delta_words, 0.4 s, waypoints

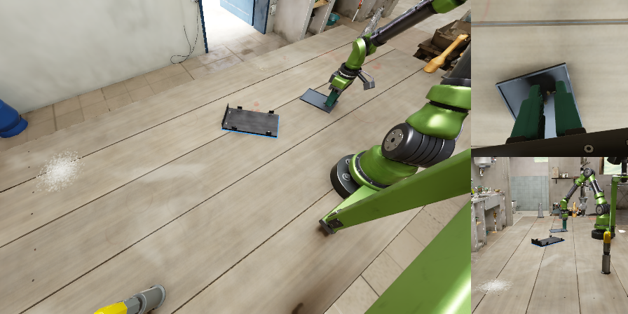R 410 495 580, 0 100 0, -73 0 -68, 17. Camera 531, 0 85 52, 100 0 0

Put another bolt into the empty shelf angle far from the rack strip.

R left 1 down 20 away 2 ccw 1
